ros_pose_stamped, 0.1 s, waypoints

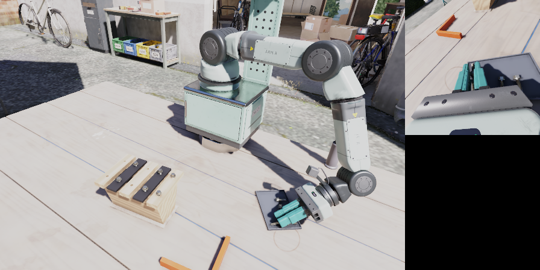R 288 350 26, 62 -61 -49, -74 -67 -10, 14. Camera 817 419 596, -72 -45 -53, -55 84 2
pose: {position: {x: 0.2877, y: 0.3500, z: 0.0259}, orientation: {x: 0.780, y: -0.372, z: 0.475, w: 0.166}}
gripper: {position: 0.0136}

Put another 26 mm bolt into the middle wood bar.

pose: {position: {x: 0.2877, y: 0.3500, z: 0.0359}, orientation: {x: 0.781, y: -0.373, z: 0.473, w: 0.164}}
gripper: {position: 0.0000}
